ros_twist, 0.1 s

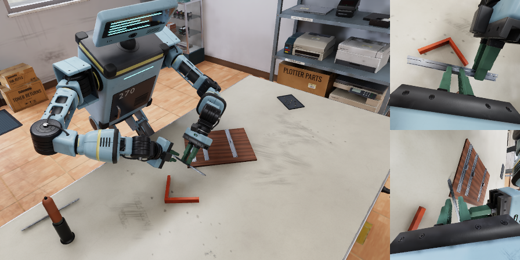R 513 -132 89, 0 71 -70, 1 70 71, 16. L 567 -115 91, -2 -71 -71, -100 1 2, 17. Base. Camera 1196 -687 851, -57 57 -59, 73 68 -5

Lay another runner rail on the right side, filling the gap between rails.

right_twist: {linear: {x: 0.000, y: 0.000, z: 0.000}, angular: {x: 0.00, y: 0.00, z: 0.00}}
right_gripper: {position: 0.018}
left_twist: {linear: {x: 0.000, y: 0.000, z: 0.000}, angular: {x: 0.00, y: 0.00, z: 0.00}}
left_gripper: {position: 0.000}
cmd_vel: {linear: {x: 0.000, y: 0.000}, angular: {z: 0.00}}
